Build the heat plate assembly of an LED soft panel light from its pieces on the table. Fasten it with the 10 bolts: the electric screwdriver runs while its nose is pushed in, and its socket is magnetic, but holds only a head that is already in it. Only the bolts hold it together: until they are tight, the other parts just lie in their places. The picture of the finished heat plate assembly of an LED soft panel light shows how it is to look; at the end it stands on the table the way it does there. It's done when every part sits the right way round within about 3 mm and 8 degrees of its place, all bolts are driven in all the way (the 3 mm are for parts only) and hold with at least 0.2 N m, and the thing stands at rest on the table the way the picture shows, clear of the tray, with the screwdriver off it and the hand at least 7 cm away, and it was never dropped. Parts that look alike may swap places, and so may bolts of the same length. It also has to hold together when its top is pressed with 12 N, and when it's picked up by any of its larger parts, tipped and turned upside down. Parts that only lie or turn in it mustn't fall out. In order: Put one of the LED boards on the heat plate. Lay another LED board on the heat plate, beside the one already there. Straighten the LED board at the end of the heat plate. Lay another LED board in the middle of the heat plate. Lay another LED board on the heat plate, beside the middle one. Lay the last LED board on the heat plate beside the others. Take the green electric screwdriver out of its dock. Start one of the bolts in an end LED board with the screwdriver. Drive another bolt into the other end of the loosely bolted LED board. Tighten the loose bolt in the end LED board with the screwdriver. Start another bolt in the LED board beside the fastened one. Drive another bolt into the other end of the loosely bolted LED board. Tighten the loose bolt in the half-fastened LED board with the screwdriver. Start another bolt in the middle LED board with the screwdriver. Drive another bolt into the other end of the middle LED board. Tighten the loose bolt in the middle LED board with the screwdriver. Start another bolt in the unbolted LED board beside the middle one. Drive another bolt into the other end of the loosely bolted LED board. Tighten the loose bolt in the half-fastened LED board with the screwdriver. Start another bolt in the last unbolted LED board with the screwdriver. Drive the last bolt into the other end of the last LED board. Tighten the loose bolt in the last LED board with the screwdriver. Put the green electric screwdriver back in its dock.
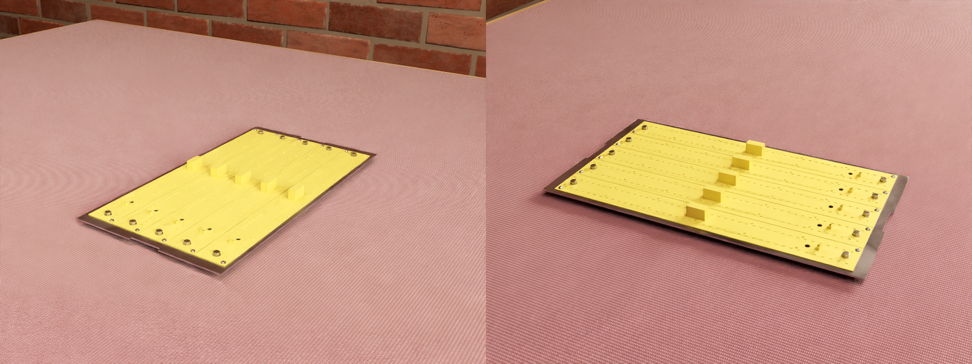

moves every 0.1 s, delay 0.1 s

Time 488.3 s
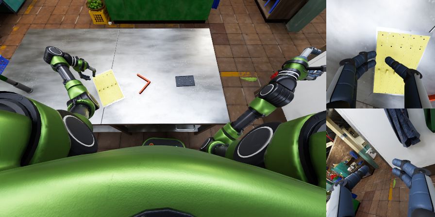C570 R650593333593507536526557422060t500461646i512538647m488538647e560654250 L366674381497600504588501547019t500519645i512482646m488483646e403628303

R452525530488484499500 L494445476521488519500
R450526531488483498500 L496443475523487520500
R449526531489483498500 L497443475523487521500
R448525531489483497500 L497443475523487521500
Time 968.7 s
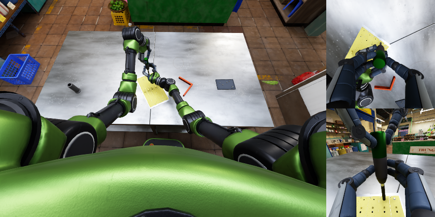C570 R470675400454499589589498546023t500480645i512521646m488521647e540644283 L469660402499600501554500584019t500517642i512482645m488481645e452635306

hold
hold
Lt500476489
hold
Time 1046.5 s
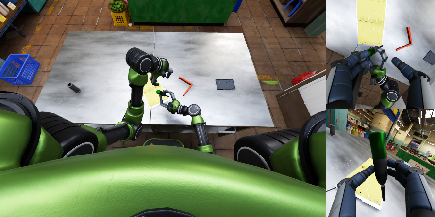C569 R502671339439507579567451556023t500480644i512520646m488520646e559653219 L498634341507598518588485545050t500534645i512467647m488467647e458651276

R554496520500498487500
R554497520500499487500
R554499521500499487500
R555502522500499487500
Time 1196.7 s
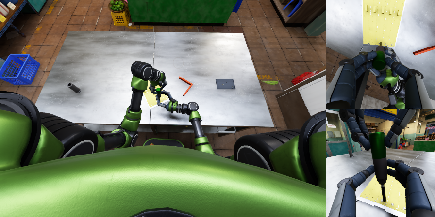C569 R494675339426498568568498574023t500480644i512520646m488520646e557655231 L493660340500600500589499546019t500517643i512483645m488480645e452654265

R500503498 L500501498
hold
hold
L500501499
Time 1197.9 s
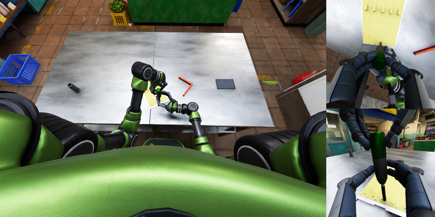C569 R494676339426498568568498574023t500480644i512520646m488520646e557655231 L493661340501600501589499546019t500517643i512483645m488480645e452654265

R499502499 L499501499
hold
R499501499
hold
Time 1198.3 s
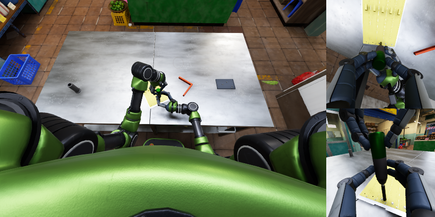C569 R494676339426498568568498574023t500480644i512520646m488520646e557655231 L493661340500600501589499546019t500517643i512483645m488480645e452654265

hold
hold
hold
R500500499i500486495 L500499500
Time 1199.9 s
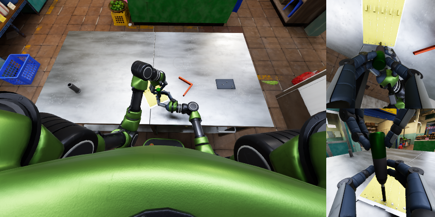C569 R494675338426498568568498574023t500480644i512520646m488520646e557655231 L493660340500600500589499546019t500517643i512483645m488480645e452654265

R499502498 L500501499
R499503498 L500502499
R500504499 L500503500
hold
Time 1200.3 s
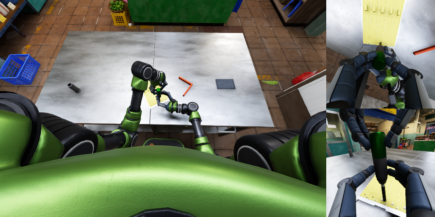C569 R494675338426498568568498574023t500480644i512520646m488520646e557655231 L493661340500600500589499546019t500517643i512483645m488480645e452654265

hold
hold
R500502498
L500501499
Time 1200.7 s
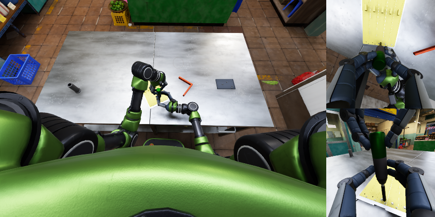C569 R494676339426498568568498574023t500480644i512520646m488520646e557655231 L493661341500600500589499546019t500517643i512483645m488480645e452654265

R499502498
hold
R500502498 L500501499
R500502499
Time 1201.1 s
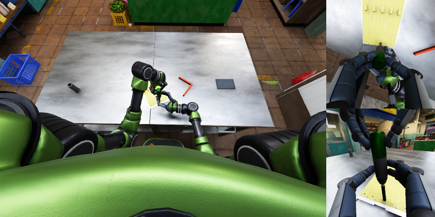C569 R494676339426498568568498574023t500480644i512520646m488521646e557655231 L493661340500600500589499546019t500517643i512483645m488480645e452654265

hold
R499502499
hold
hold
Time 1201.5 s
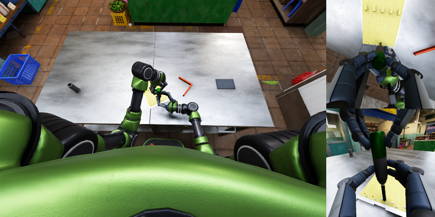C569 R494676339426498568568498574023t500480644i512520646m488521646e557655231 L493662340500600500589499546019t500517643i512483645m488480645e452654265

hold
R500500499 L500499499
R500498499 L500497499
R500497499 L500495499
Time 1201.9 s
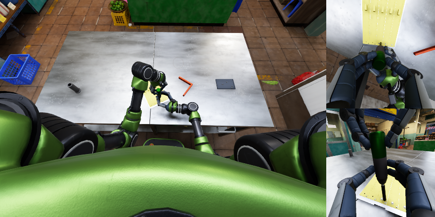C569 R494676339426498568568498574023t500480644i512520646m488521646e557655231 L493661340500600500589499546019t500517643i512483645m488480645e452654265

R500497499 L499495499
R500498499 L499496499
Lt500475488
Li500518493
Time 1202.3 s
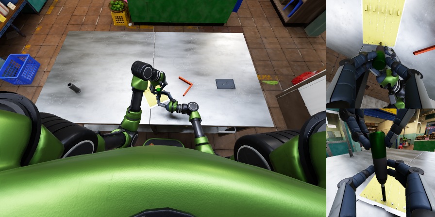C569 R494675338426498568568498574023t500480644i512520646m488520646e557655231 L493660340500600500589499546019t500517643i512484645m488480645e452654265

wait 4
Rt500511496i500490497m500489496 L500498499
Rt500503499i500498499m500497499
Rt500499500i500501500m500501500
Rt500498500i500502500m500502500
Rt500497500i500503500m500503500
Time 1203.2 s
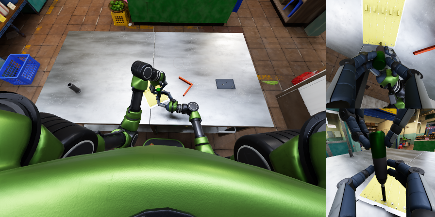C569 R494675338426498568568498574027t500478644i512522646m488522646e557655231 L493660340500600500589499546019t500517643i512484645m488480645e452654265

Rt500495500i500505500m500505500
Rt500493500i500506500m500506500
Rt500494501
Ri500503500m500503500
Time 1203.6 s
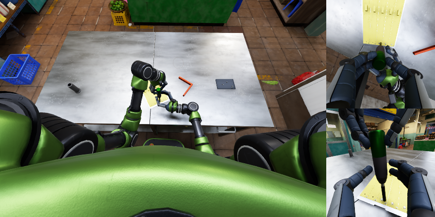C569 R494675338426498568568499574038t500472644i512527646m488527646e557655231 L493660340500600500589499546019t500517643i512484645m488480645e452654265

Rt500498501
hold
hold
hold
hold
hold
hold
hold
hold
Lm500527486
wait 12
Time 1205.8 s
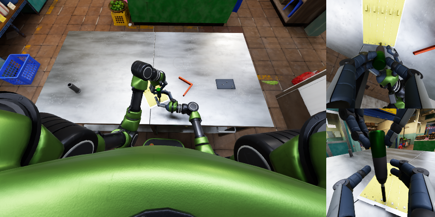C569 R494675338426498568568499574043t500469645i512529646m488529646e557655231 L493660340500600500589499546019t500518643i512484645m488480645e452654265

hold
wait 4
R500498500500500498500t500506499i500496500m500496500
R500497502499500497500t500514496i500490498m500490498
Rt500521493i500485496m500485496
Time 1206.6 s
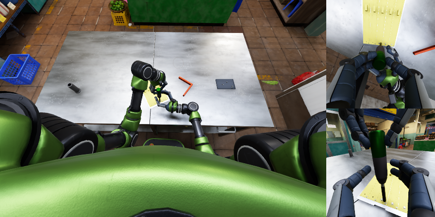C569 R494675338426499568568498574041t500470645i512529646m488529646e557655231 L493660340500600500589499546019t500518643i512484645m488480645e452654265

Rt500496501i500503501m500502501
Rt500490503m500507502
Rt500492503i500505502m500505502
Rt500507499i500494499m500494499
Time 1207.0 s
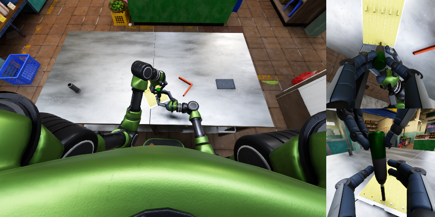C569 R494675339426501568568497574030t500476644i512523645m488523646e557655231 L493660340501600501589499546019t500518643i512484645m488481645e452654265

R500499499t500519494i500486496m500486496
Rt500524491i500482494m500482494
Rt500518493i500487496m500487496
Rt500518493i500487496m500486496
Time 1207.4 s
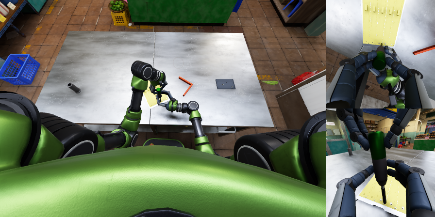C569 R494675339426501568568497574023t500479644i512520645m488520645e557655231 L493660340501600501589499546019t500518643i512484645m488481645e452654265

Rt500518493
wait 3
R500500498
R500500497
hold
Ri500487496
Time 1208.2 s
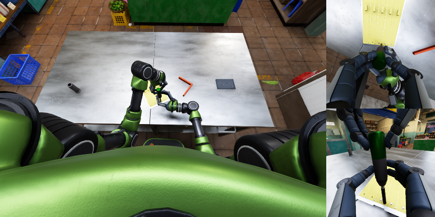C569 R494675339427501568568497573023t500479643i512519645m488520645e557655231 L493660340501600500589499547019t500518643i512484645m488481645e452654265

Lm500527487
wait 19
Rt500517494m500487496
Rt500508497i500493498m500494498
Rt500499500i500500501m500500501
Rt500498500i500502500m500502500
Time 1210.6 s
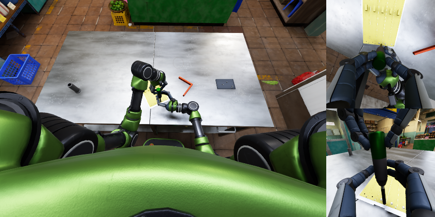C569 R494675339427501568568498573023t500479644i512520645m488520645e557655230 L493660340501600500588499547019t500517643i512484645m488481645e452654265

Rt500498500i500503500m500503500
Rt500497500i500504500m500504500
Rt500495500i500506500m500506500 Li500518492
Rt500494501i500506501m500506501
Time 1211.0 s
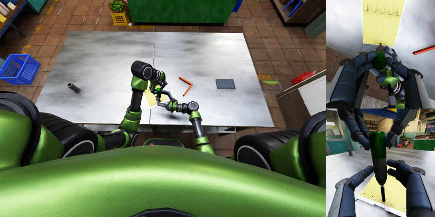C569 R494675339427501568568498573029t500476644i512522646m488522645e557655230 L493660340501600500589499546019t500518643i512484645m488481645e452654265

Rm500505501
Ri500503501
Ri500502500
Rt500499501m500501500
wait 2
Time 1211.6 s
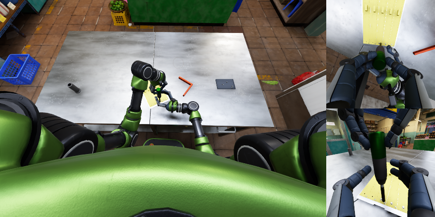C569 R494675339426501568568497574043t500469646i512530646m488529647e557655230 L493660340500600500589499546019t500518644i512484645m488481645e452654265

hold
hold
hold
hold
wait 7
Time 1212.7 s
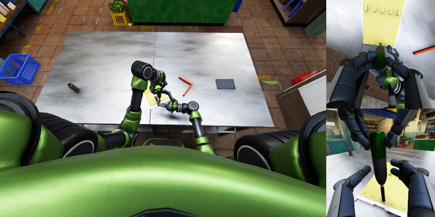C569 R494675339426501568568497574043t500469646i512530646m488530647e557655230 L493660340500600500589499546019t500518644i512484645m488481645e452654265

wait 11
R500500498t500502499i500499500m500499500
R501500497t500508498i500495499m500495499
R501499497499500500500t500513496i500491498m500490498
R501499498t500499500i500499500m500499500
Rt500494502m500503501
Ri500504501
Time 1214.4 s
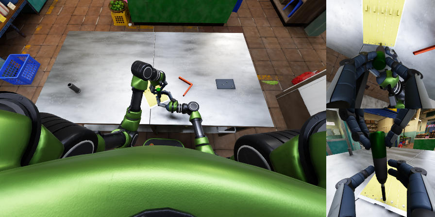C569 R494675338426501568568498574029t500477643i512524645m488523645e557655230 L493660340500600500589499546019t500518644i512484645m488481645e452654265

Rt500501501i500498501m500497501
Rt500505500i500496500
Rm500495500
Rt500505500i500495500m500494500
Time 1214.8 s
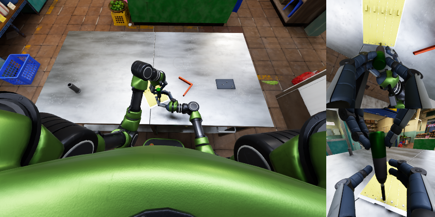C569 R494675338426502568568498574034t500474646i512525647m488525647e557655230 L493660340500600500589499546019t500518644i512484645m488481645e452654265

Rt500505500i500496500m500494500
Rt500505500i500496500m500498500
Rt500503499i500498500m500496499
Rt500511496i500492498m500490497
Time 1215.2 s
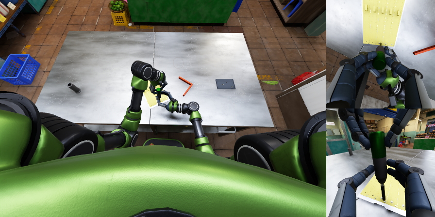C569 R494675338426502568568498574026t500478646i512521647m488521647e557655230 L493660340500600500589499546019t500518643i512484645m488481645e452654265

Rt500519492i500486495m500483494
Rt500522490i500483493m500481492
Ri500484494
Ri500483494m500481493
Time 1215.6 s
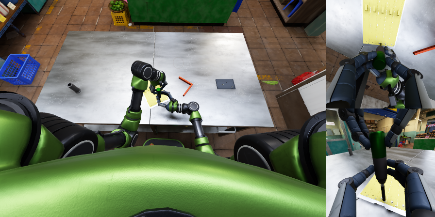C569 R494675338426502568568498574023t500480645i512520646m488520647e557655230 L493660340500600500589499546019t500518644i512484645m488481645e452654265

hold
hold
hold
hold
hold
hold
hold
hold
hold
hold
hold
hold
hold
hold
hold
hold
hold
hold
hold
hold
hold
hold
hold
hold
hold
hold
hold
hold
hold
Rt500521492
hold
hold
hold
hold
hold
hold
hold
hold
hold
hold
hold
hold
hold
hold
hold
hold
hold
hold
hold
hold
hold
hold
hold
hold
Ri500483493
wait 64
Ri500482493
hold
hold
hold
hold
hold
hold
Lt500483493i500512495m500518492
Lt500496499i500503499m500505499
Lt500501500i500499500m500499500
Rt500521492 Lt500502500i500498500m500498500
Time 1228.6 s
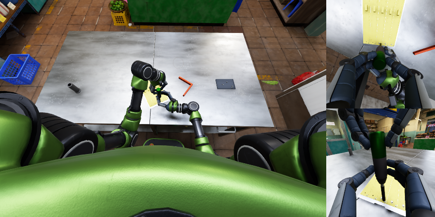C569 R494675338426502568568498574023t500480645i512520646m488520647e557655230 L493660340500600500589499546021t500519644i512483645m488480646e452654265

Lt500503500i500497500m500497500
L500500499t500505500i500493500m500495500
Lt500512501i500486501m500488501
Lt500511501m500491501
hold
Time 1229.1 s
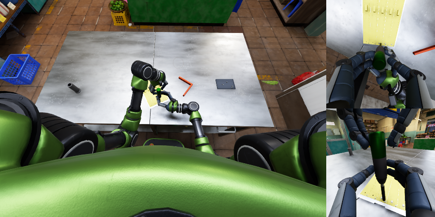C569 R494675338426502568568498574023t500479645i512520646m488520647e557655230 L493660340500600500589499546035t500526644i512475646m488473646e452654266

hold
L499496499t500502500
L499487498
L499474497501500499500
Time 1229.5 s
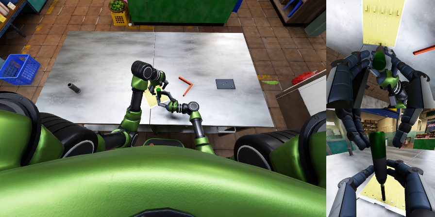C569 R494675338426502568568498574023t500479645i512520646m488520647e557655230 L493660340500600500589499546048t500533645i512468646m488468647e452654266

L500461495504500499500
L499453493507500498500
L499453491510500497500
L498457491511500496500
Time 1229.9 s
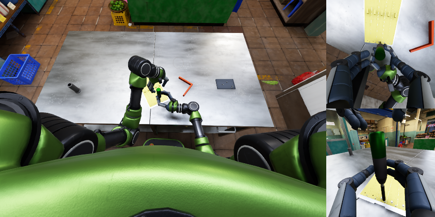C569 R494675338426502568568498574023t500479645i512520646m488520647e557655230 L493649339502600504589497546050t500534645i512467646m488467647e454653270

L498465492510500496500
L498474494508500496500
L498485496505500498500
hold
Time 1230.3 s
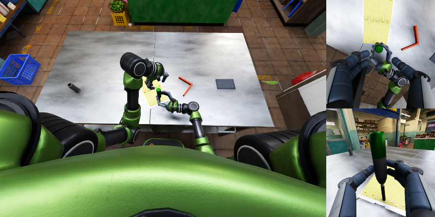C569 R494675338426501568568498574023t500479645i512520646m488520647e557655230 L492636337506598516588487545050t500534645i512467646m488467647e454652271

hold
hold
hold
hold
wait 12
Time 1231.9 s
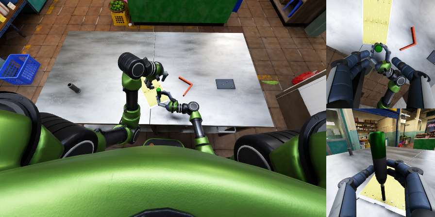C569 R494675338426502568568498574023t500479645i512520646m488520647e557655230 L492635337507598518588485545050t500534645i512467646m488467647e454652271

hold
hold
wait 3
R500498499
R500495499
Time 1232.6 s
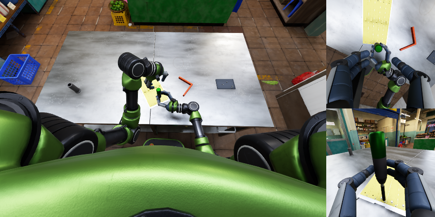C569 R494675338426502568568498574023t500479645i512520646m488520647e557655230 L492635337507598518588485545050t500534645i512467646m488467647e454652271

R499492499500500501500
R498491498500500502500
R496492498500500503500
hold
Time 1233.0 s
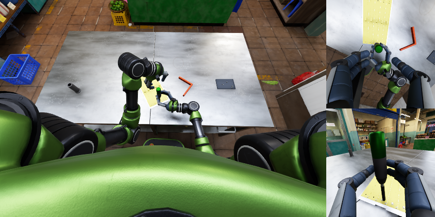C569 R494673338426501568568499574023t500479645i512520646m488520647e557655230 L492635337507598518588485545050t500534645i512467646m488467647e454652271

hold
R499499499
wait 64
R500500499
R500501499
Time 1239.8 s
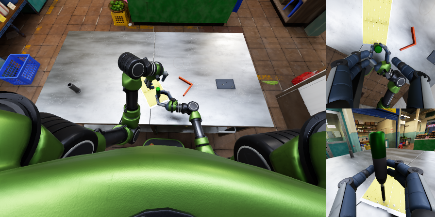C569 R493672338426500568568500574023t500479645i512520646m488520647e558655229 L492635337507598518588485545050t500534645i512467646m488467647e454652271

R500502499
R500502499
R500502499
hold
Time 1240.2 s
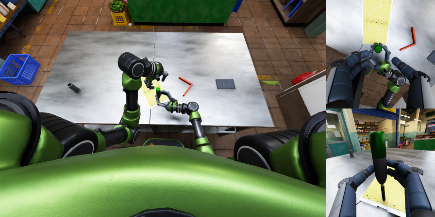C569 R493673338426500568568500574023t500479645i512520646m488520647e558655230 L492635337507598518588485545050t500534645i512467646m488467647e454652271

R500501499
hold
R500501499
hold
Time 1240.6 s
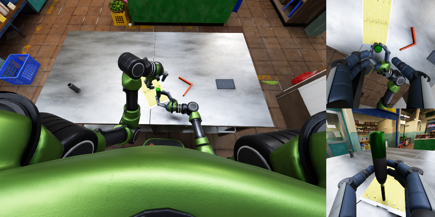C569 R493674338426500568568500574023t500479645i512520646m488520647e558655230 L492635337507598518588485545050t500534645i512467646m488467647e454652271

R500501499
R501501499
hold
R500501499
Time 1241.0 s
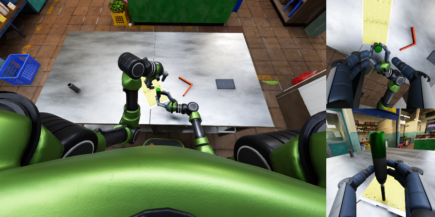C569 R493674338426499568568500574023t500479645i512520646m488519647e558655230 L492635337507598518588485545050t500534645i512467646m488467647e454652271

hold
hold
hold
Rt500521491
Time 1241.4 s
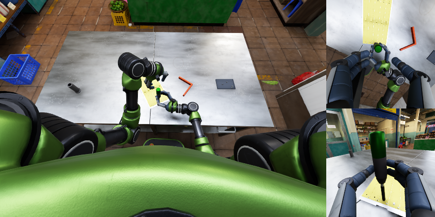C569 R493674338426499568568500574023t500479645i512520646m488519647e558655230 L492635337507598518588485545050t500534645i512467646m488467647e454652272

hold
hold
hold
hold
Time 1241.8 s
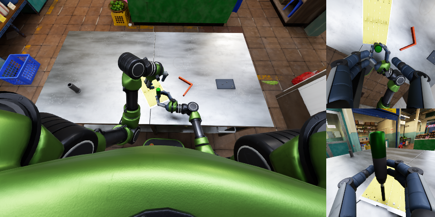C569 R493674338426499568568500574023t500479645i512520646m488519647e558655230 L492635337507598518588485545050t500534645i512467646m488467647e454652272

hold
hold
hold
hold
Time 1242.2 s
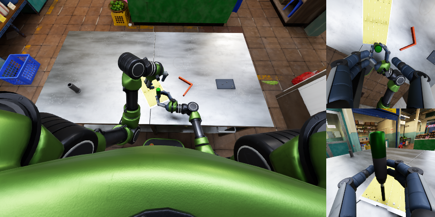C569 R493674338426499568568500574023t500479645i512520646m488519647e558655230 L492635337507598518588485545050t500534645i512467646m488467647e454652272

hold
hold
hold
hold
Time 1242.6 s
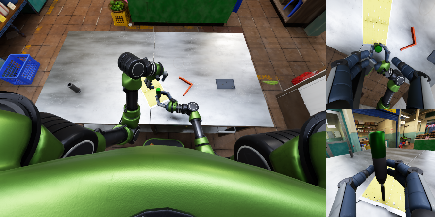C569 R493674338426499568568500574023t500479645i512520646m488519647e558655230 L492635337507598518588485545050t500534645i512467646m488467647e454652272

hold
hold
hold
hold
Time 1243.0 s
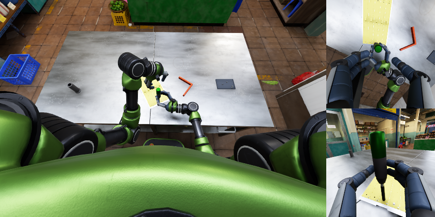C569 R493674338426499568568500574023t500479645i512520646m488519647e558655230 L492635337507598518588485545050t500534645i512467646m488467647e454652272

hold
hold
hold
hold
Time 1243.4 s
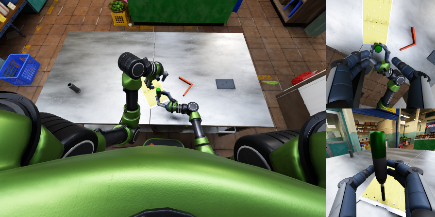C569 R493674338426499568568500574023t500479645i512520646m488519647e558655230 L492635337507598518588485545050t500534645i512467646m488467647e454652272

hold
hold
hold
hold
